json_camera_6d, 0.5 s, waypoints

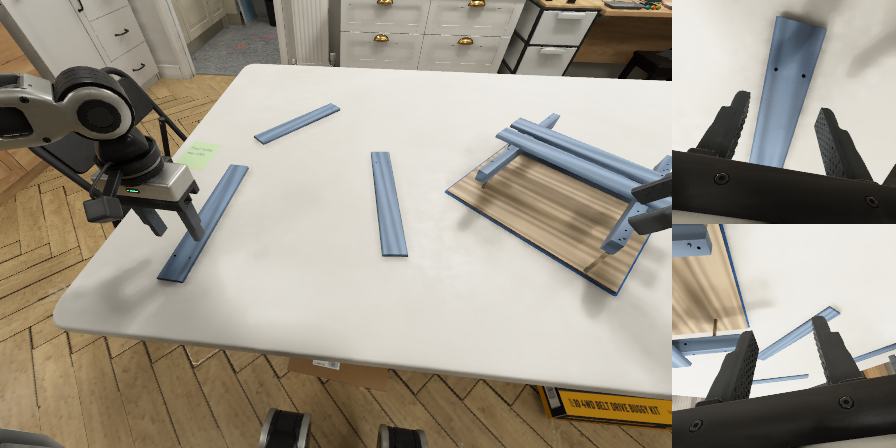R 341 -19 311, -40 34 85, -60 60 -52, 47. L -255 10 462, 1 66 75, -99 -12 11, 57. Base. Head 7 49. Camera 407, 0 -65 -76
{"right": {"position": [0.341, -0.019, 0.311], "rotation": [0.691, 0.722, 0.035, -0.603, 0.602, -0.524], "gripper": 0.047}, "left": {"position": [-0.255, 0.010, 0.462], "rotation": [-0.159, 0.744, -0.649, -0.987, -0.116, 0.110], "gripper": 0.057}, "base": [0.000, 0.000, 0.000], "head": [0.124, 0.857]}

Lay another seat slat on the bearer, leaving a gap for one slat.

{"right": {"position": [0.341, -0.018, 0.311], "rotation": [0.691, 0.722, 0.035, -0.602, 0.602, -0.525], "gripper": 0.047}, "left": {"position": [-0.255, 0.031, 0.495], "rotation": [-0.160, 0.745, -0.647, -0.987, -0.116, 0.111], "gripper": 0.057}, "base": [0.000, 0.000, 0.000], "head": [0.123, 0.857]}
